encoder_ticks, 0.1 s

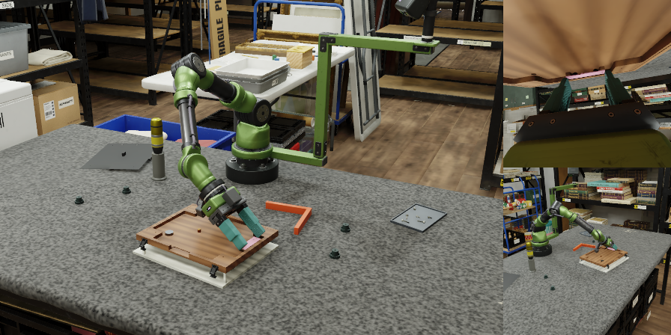R joints 19 54 41 92 22 40 -114, 489 235 62, 11 76 -64, -99 14 0, 64. Camera 1615 794 731, -84 -41 -36, -44 90 1
2268,2658,2509,3093,2294,2501,755,64

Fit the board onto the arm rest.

2268,2658,2509,3093,2294,2501,755,79
